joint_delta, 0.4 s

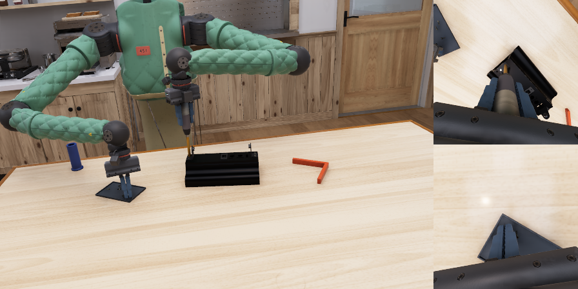R joints 61 37 -76 100 55 -80 50, 809 -110 17, 25 5 -97, 20 -98 0, 2. L joints 75 41 -74 115 -99 99 -84, 690 112 214, 0 -1 -100, -41 91 -1, 31. Torso joints 664. Base. Camera 1909 113 635, -92 8 -39, 12 99 -8

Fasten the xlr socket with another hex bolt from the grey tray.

R504502503505504494501498 L503500502500505505501490
